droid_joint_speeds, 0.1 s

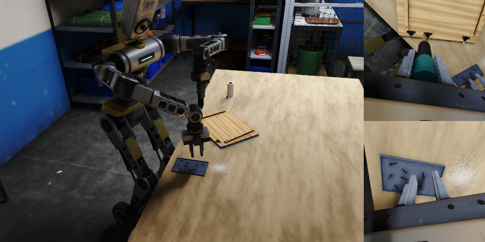R joints 99 28 -126 80 -73 58 90, 512 -166 58, 1 6 -100, 72 70 5, 30. L joints 92 35 -84 117 94 -96 -42, 364 97 204, 0 1 -100, 83 -56 0, 36. Torso joints 378. Base. Camera 1139 -1091 888, -52 69 -51, 81 59 -4

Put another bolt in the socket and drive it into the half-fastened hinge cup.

[-0.07, -0.09, -0.08, -0.10, -0.06, -0.02, 0.26, 0.73, 0.00, 0.00, 0.00, 0.01, 0.00, 0.00, 0.01, 0.77, 0.003, 0.000, 0.000, 0.00]
